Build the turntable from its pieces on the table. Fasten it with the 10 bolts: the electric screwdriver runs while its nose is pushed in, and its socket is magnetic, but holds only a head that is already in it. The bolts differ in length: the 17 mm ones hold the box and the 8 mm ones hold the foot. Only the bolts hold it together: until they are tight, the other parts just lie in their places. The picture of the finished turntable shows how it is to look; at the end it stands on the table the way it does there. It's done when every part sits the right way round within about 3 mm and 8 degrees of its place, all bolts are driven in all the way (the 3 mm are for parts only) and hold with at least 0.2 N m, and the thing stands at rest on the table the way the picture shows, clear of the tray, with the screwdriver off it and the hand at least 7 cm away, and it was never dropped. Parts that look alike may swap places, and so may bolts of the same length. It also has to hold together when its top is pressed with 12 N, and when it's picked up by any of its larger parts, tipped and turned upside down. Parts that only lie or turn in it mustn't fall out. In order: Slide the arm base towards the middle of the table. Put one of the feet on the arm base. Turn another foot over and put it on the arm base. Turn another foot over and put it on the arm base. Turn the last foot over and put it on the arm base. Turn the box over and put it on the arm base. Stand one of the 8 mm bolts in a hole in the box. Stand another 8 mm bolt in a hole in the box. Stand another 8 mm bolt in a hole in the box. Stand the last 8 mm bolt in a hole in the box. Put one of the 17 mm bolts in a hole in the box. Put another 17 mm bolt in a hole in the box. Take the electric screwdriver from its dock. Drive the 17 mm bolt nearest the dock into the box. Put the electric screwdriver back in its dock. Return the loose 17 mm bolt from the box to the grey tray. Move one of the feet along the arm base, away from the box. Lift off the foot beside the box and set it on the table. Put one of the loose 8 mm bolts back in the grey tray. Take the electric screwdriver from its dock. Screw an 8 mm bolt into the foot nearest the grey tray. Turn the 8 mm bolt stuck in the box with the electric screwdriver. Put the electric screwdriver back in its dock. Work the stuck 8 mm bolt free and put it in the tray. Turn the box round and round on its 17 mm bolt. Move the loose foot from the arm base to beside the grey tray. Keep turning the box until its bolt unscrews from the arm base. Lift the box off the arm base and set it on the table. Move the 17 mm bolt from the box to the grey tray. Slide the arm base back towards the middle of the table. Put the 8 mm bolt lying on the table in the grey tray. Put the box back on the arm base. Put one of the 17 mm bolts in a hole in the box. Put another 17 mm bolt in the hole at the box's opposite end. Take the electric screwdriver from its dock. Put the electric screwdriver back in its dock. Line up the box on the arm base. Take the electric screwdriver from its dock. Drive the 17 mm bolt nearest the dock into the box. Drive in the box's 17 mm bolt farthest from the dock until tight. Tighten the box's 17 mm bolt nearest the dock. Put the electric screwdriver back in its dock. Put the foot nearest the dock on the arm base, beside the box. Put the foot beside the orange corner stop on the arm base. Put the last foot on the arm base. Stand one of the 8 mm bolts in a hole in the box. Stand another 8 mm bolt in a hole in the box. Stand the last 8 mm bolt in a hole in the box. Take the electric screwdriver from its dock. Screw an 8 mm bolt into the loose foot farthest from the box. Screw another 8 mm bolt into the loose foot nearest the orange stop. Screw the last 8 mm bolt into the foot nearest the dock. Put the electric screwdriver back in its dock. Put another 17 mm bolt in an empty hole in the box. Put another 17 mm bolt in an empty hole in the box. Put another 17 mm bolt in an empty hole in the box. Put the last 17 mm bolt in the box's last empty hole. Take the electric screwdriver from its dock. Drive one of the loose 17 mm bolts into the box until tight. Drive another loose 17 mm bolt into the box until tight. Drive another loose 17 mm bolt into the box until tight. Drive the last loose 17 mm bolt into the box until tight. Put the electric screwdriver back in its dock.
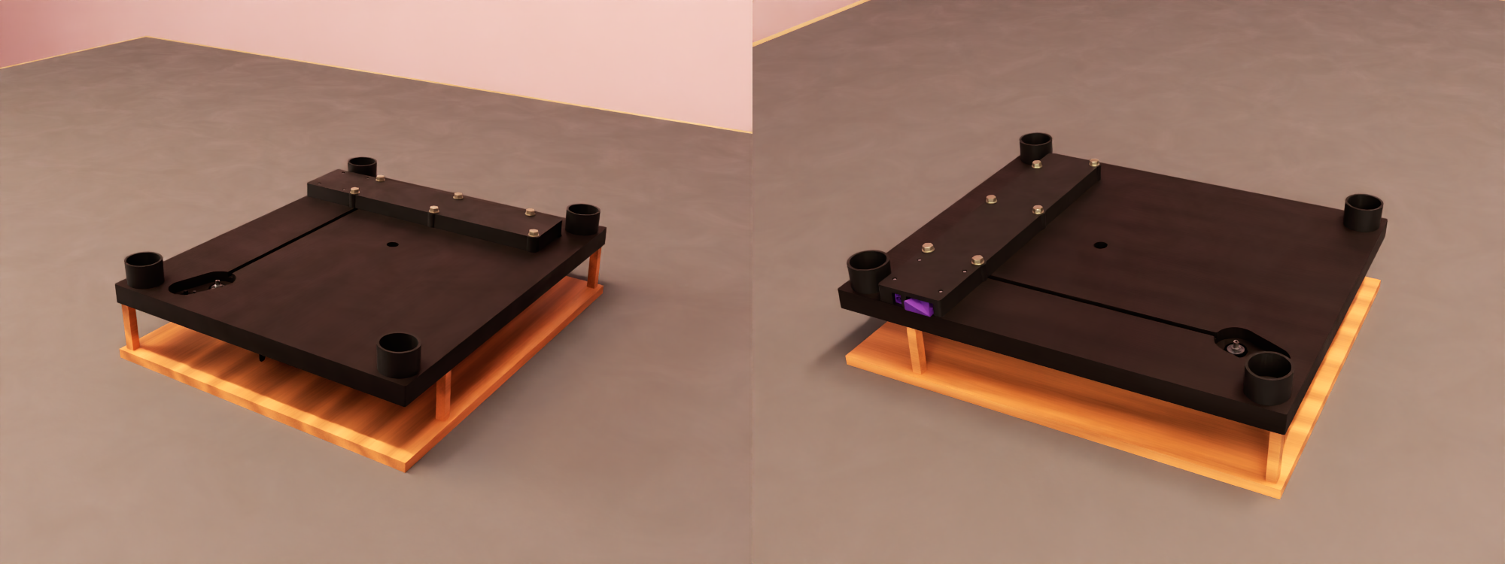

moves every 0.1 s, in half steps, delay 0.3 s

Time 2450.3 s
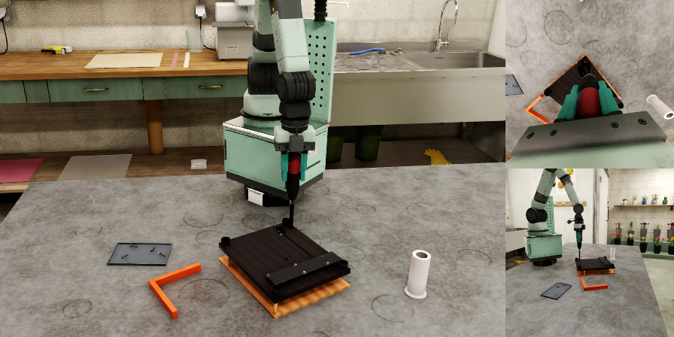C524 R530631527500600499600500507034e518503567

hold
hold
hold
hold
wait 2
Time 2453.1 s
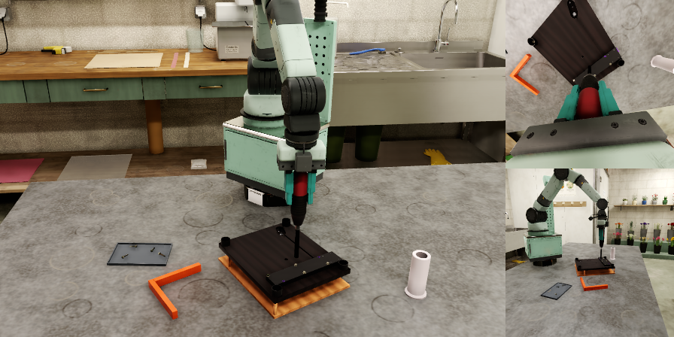C524 R530626481500600499600500507034e516517546

hold
R500498500
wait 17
R499498498
R498498497503500501500
R498500497
R499504498
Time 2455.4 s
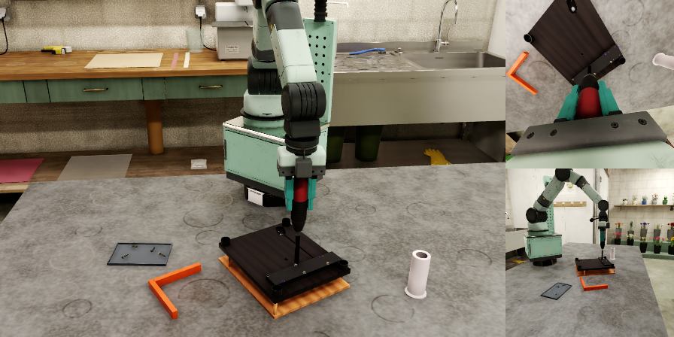C524 R530627481500600499600500507034e516518545

R500506500
R500508500
R500506500
hold
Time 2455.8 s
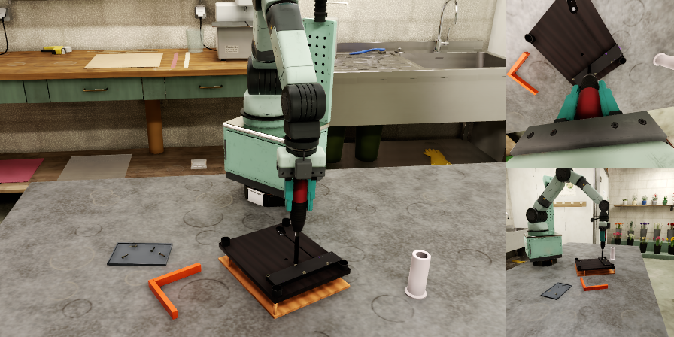C524 R530628481500600500600500507034e516519544

hold
hold
hold
hold
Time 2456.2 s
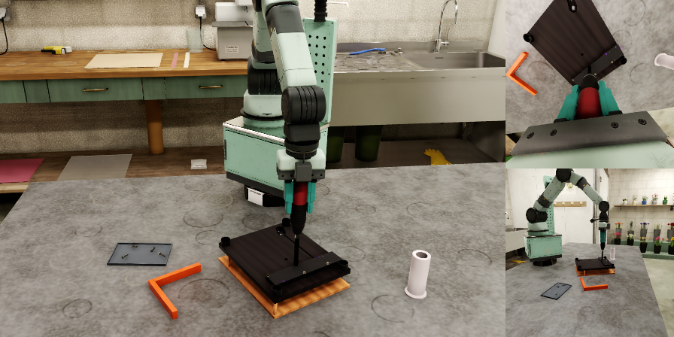C524 R530629481500600500600500507034e516519543

hold
hold
hold
hold
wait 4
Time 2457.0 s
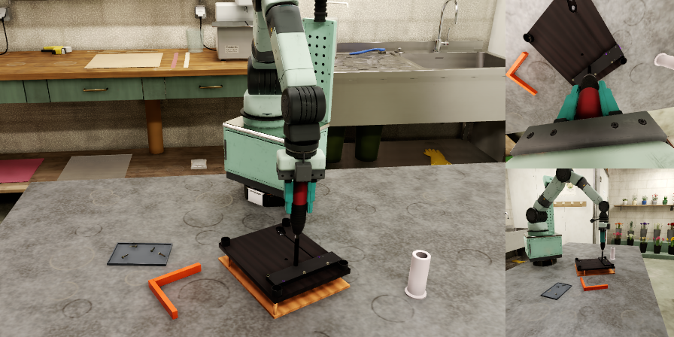C524 R530629481500600500600500507034e516519544

R500502500
R501506502
R501510502
hold
hold
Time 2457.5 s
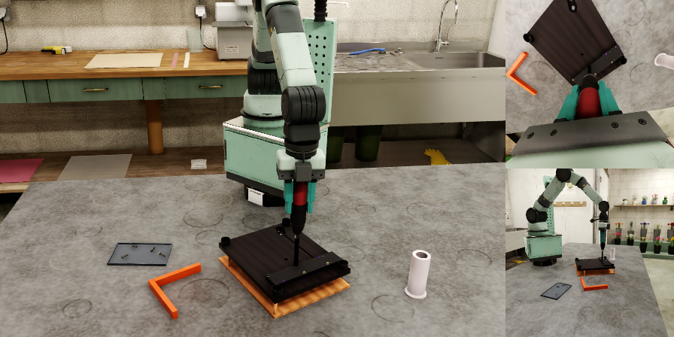C524 R530629481500600500600500507034e516520543

R501502502
R501500502
hold
hold
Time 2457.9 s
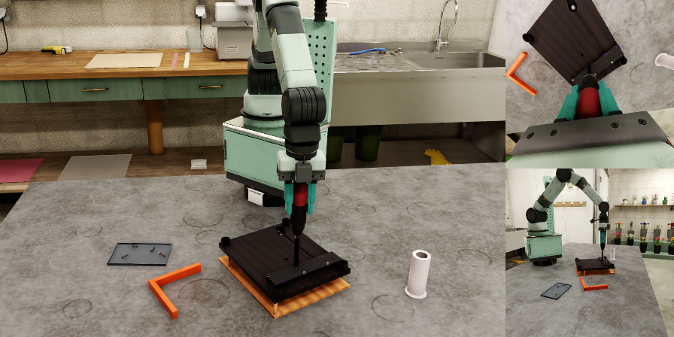C524 R530629481500600500600500507034e516520543

hold
hold
hold
hold
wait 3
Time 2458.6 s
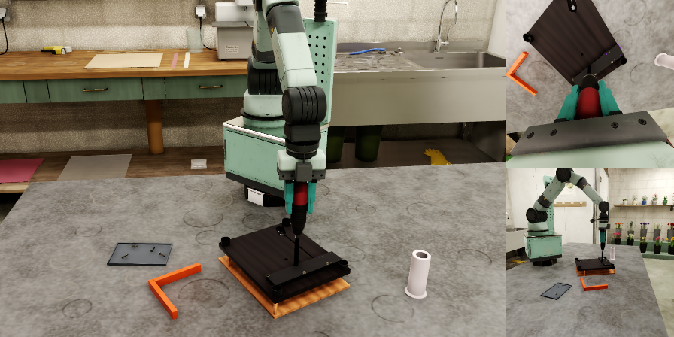C524 R530629481500600500600500507034e517519544

hold
hold
hold
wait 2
R500500500
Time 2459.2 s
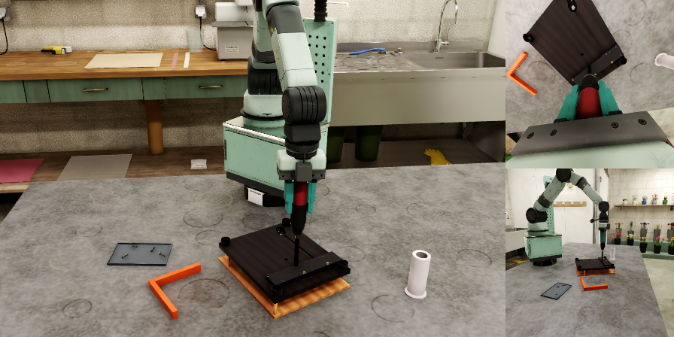C524 R530629481500600500600500507034e517519544

R500494500
R501488502
R501476502499500498500
R499478503
R499496503
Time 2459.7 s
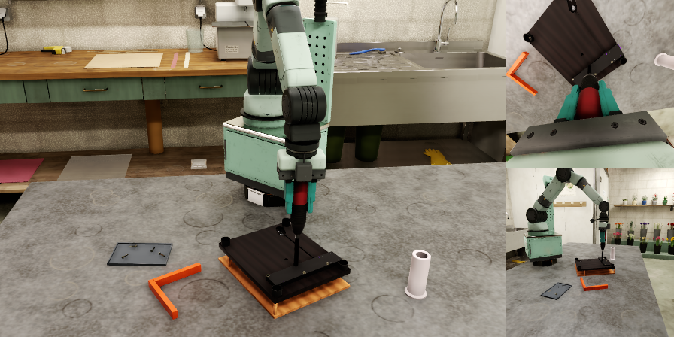C524 R530628481500600500600500507034e516519544

R499510503
R500510500498500501500
hold
hold
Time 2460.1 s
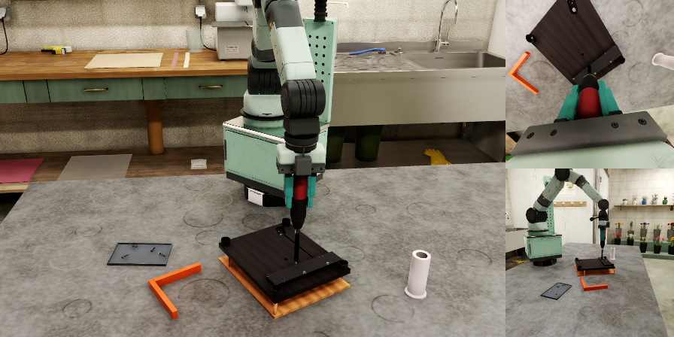C524 R530627481500600500600500507034e516518545

hold
hold
hold
hold
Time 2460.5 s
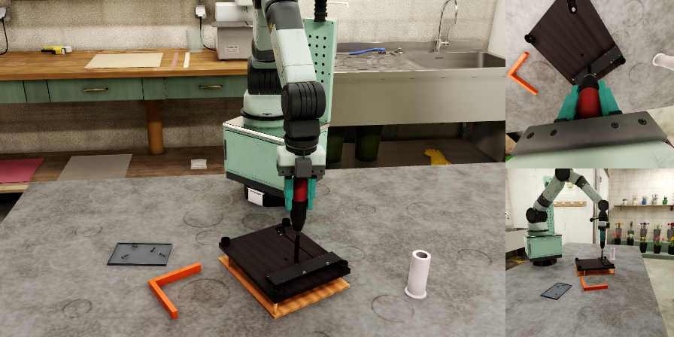C524 R530627481500600500600500507034e516518545

hold
hold
hold
hold
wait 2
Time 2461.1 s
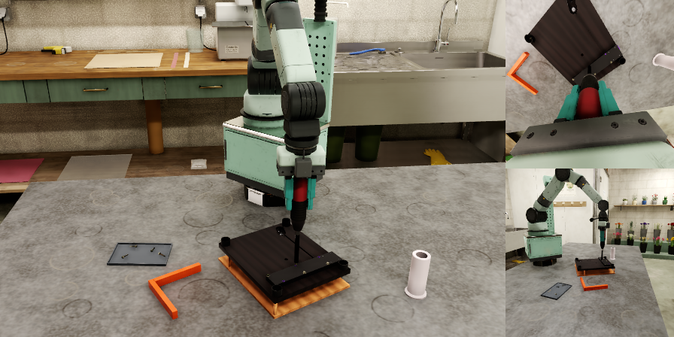C524 R530627481500600500600500507034e516518545

hold
hold
hold
hold
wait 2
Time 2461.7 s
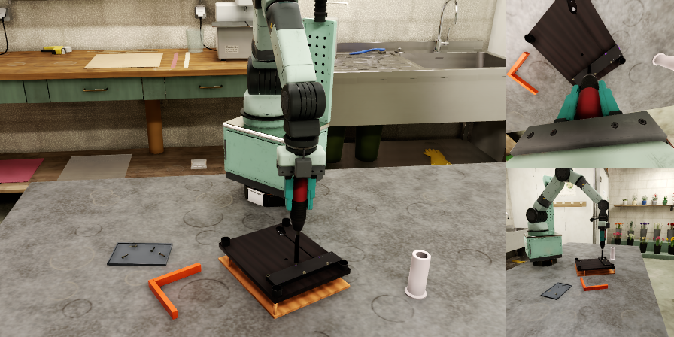C524 R530627481500600499600500507034e516518545

R498502501497500499500
R498504501
R500510500
R500514500
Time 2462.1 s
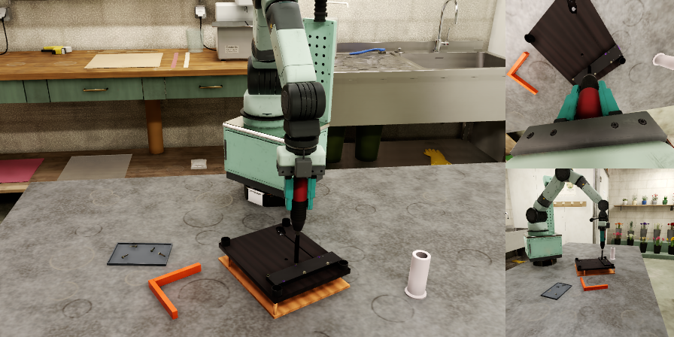C524 R530627481500600499600500507034e516518545

R500514500
R500514500
hold
hold
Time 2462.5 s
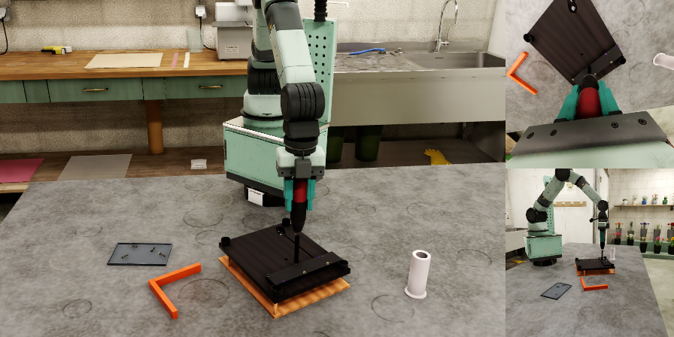C524 R530628481500600498600500507034e516518545

hold
hold
hold
hold
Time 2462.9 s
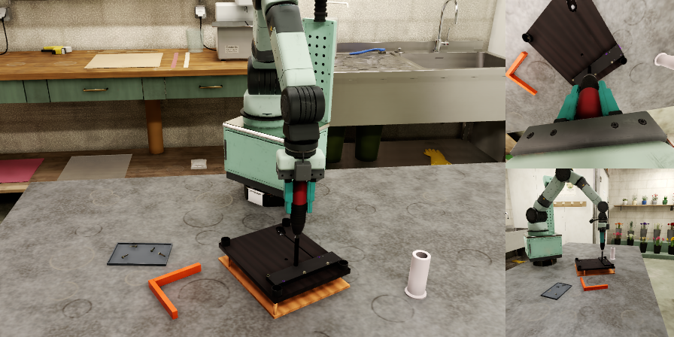C524 R530629481500600498600500507034e516519544

hold
hold
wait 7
R500500500
R497496499
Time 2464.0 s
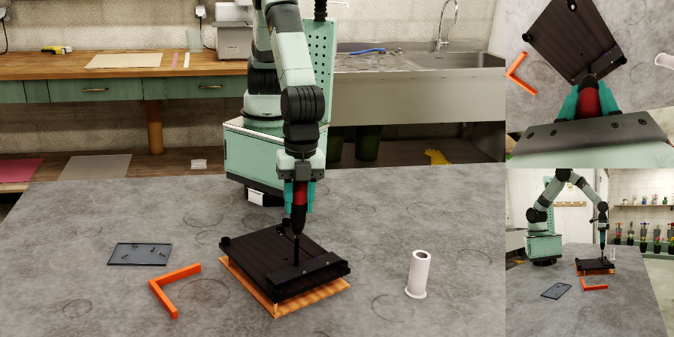C524 R530629481500600498600500507034e516519544

R497492499
R499488498
R502482499
R500478496
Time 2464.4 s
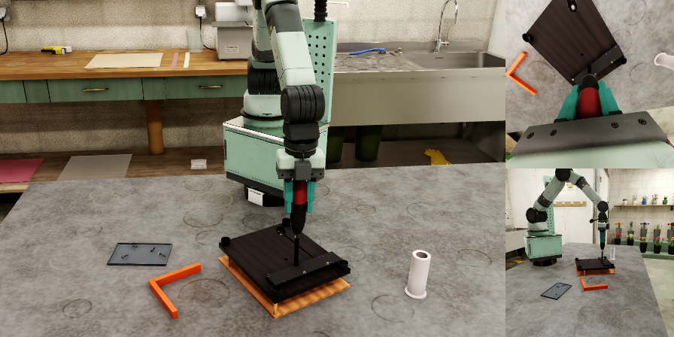C524 R530629481501600498600499507034e516518545

R492474482
R481472462
R467480438
R460488421
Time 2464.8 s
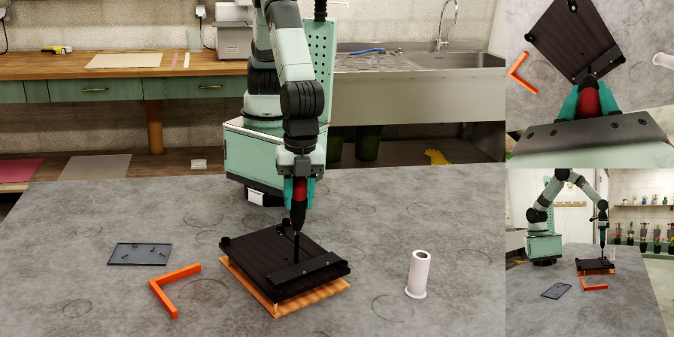C524 R529625480500600498600500507034e515517546

R459496420501500502500
R466502432
R476514454
R485520474
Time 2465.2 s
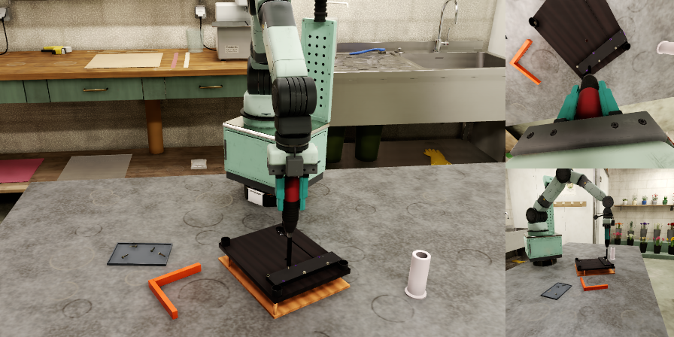C524 R523622467501600499600499507034e512525538

hold
R499502498
hold
hold
